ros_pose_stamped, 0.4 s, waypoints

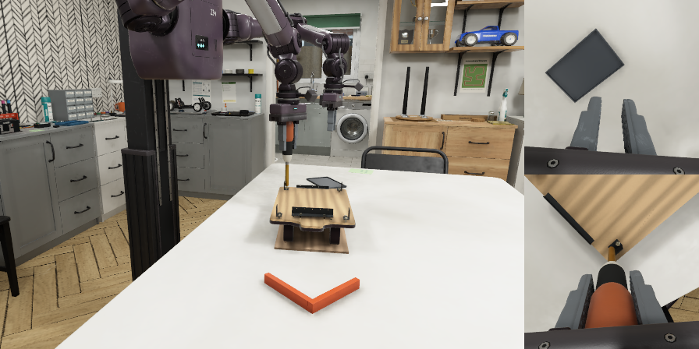R 414 -23 207, 1 -1 -100, -36 -93 0, 34. L 466 291 227, -1 0 -100, -1 -100 0, 20. Base. Camera 778 -1045 395, -39 89 -25, 92 40 1
right_pose: {position: {x: 0.4144, y: -0.0226, z: 0.2066}, orientation: {x: 0.983, y: -0.183, z: 0.006, w: 0.003}}
right_gripper: {position: 0.0345}
left_pose: {position: {x: 0.4663, y: 0.2912, z: 0.2270}, orientation: {x: 1.000, y: -0.003, z: -0.003, w: 0.002}}
left_gripper: {position: 0.0197}
base: {forward: 0.0000, left: 0.0000, turn_left: 0.000}

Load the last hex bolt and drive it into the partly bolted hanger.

right_pose: {position: {x: 0.4132, y: -0.0222, z: 0.2020}, orientation: {x: 0.982, y: 0.189, z: 0.006, w: 0.002}}
right_gripper: {position: 0.0004}
left_pose: {position: {x: 0.4666, y: 0.2910, z: 0.2270}, orientation: {x: 1.000, y: -0.003, z: -0.003, w: 0.002}}
base: {forward: 0.0000, left: 0.0001, turn_left: 0.000}
